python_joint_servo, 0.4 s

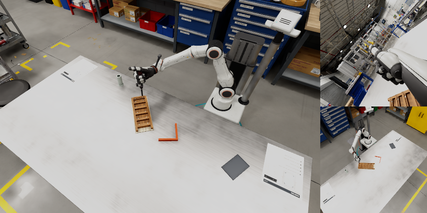R joints 74 22 102 82 89 -65, 488 -500 1031, 87 50 7, 49 -87 8, 0, tips 92 136 114, 31 54 86, 7 51 77, -17 52 68, -40 54 85. Torso joints 279. Base. Camera 1151 50 1847, -54 -32 -78, -51 86 0
arm.servo_j([1.298, 0.384, 1.780, 1.434, 1.559, -1.142])
arm.gripper.move(0.000)
arm.move_thumb(0.092, 0.136, 0.114)
arm.move_index(0.031, 0.054, 0.086)
arm.move_middle(0.007, 0.051, 0.077)
arm.move_ring(-0.017, 0.052, 0.068)
arm.move_little(-0.040, 0.054, 0.085)
torso.move(0.279)
base.move(0.000, 0.000, 0.000)

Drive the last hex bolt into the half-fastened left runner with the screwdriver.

arm.servo_j([1.302, 0.388, 1.783, 1.427, 1.561, -1.154])
arm.move_thumb(0.091, 0.136, 0.114)
arm.move_index(0.031, 0.057, 0.083)
arm.move_middle(0.008, 0.054, 0.078)
arm.move_ring(-0.017, 0.053, 0.067)
arm.move_little(-0.039, 0.056, 0.084)
